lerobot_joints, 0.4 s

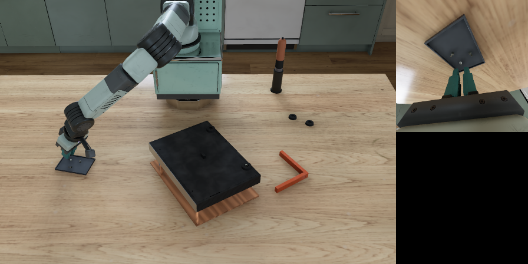R joints 1 78 -50 90 40 34 67, 382 -401 39, -25 -39 -88, 84 -54 0, 12. Camera 1460 63 1033, -77 -1 -64, -1 100 -1
{"j1.pos": 0.9, "j2.pos": 77.8, "j3.pos": -49.8, "j4.pos": 90.2, "j5.pos": 40.5, "j6.pos": 34.0, "j7.pos": 67.3, "grip.pos": 13}

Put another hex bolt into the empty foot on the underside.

{"j1.pos": -8.7, "j2.pos": 89.6, "j3.pos": -59.2, "j4.pos": 86.5, "j5.pos": 36.2, "j6.pos": 38.3, "j7.pos": 80.9, "grip.pos": 13}
